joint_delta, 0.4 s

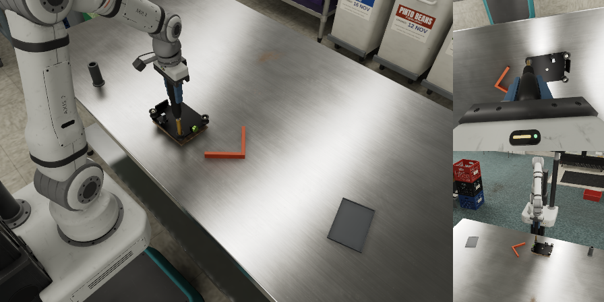R joints -15 9 124 0 48 20, 444 103 217, 0 1 -100, 10 99 1, 34. Torso joints 460. Base. Camera -43 -594 923, 47 46 -75, 70 -72 -1

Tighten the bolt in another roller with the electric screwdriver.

R497501499486504512466
